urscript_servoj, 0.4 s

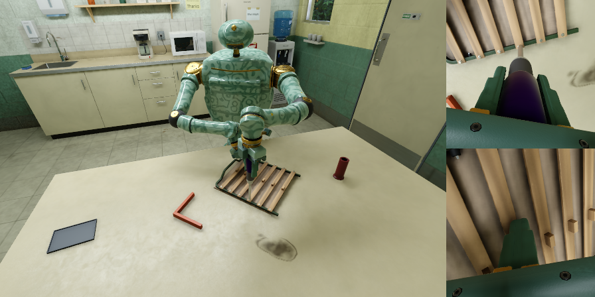R joints 71 6 -89 95 -150 73 -90, 427 143 35, 16 48 -86, 28 82 50, 0. L joints 91 22 -70 65 119 -127 39, 620 173 177, 0 1 -100, 72 69 1, 36. Torso joints 261. Base. Camera 1240 258 692, -80 -24 -55, -27 96 -3
servoj([1.2462, 0.0971, -1.5503, 1.6541, -2.6118, 1.2678, -1.5755]) # right
rq_move(255) # right
servoj([1.5898, 0.3823, -1.2131, 1.1369, 2.0798, -2.2097, 0.6763]) # left
rq_move(172) # left
set_torso([0.261])
set_base([0.000, 0.000, 0.0000])

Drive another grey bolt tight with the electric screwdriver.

servoj([1.2386, 0.0911, -1.5549, 1.6360, -2.6082, 1.2614, -1.5815]) # right
servoj([1.5810, 0.3775, -1.2167, 1.1278, 2.0632, -2.1941, 0.6877]) # left
rq_move(195) # left
set_base([0.000, 0.000, -0.0002])
